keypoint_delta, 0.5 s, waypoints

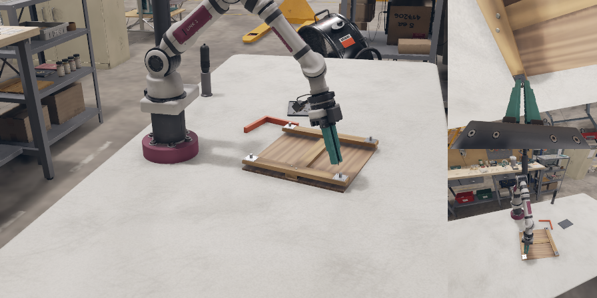R 269 585 1209, 23 93 -28, 78 0 63, 6. Camera 1419, -1 41 91, 100 4 0

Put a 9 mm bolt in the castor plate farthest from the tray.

R501522502503498502494499494
